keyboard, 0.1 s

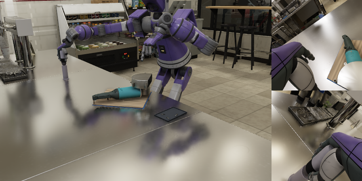R -554 417 1849, -2 100 2, -84 -3 53, 29, tips 15 23 124, 24 67 125, 6 67 126, -10 43 56. L 71 311 1371, 0 100 1, 76 -1 65, 72, tips 15 12 123, 15 -106 124, 7 -43 74, -10 -40 66. Base. Camera 572, -1 34 94, 100 2 0

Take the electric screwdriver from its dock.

R> r9 w1 x15 L> d2 f2 s6 q2 x16 thumb 0 -7 0 index 0 5 1
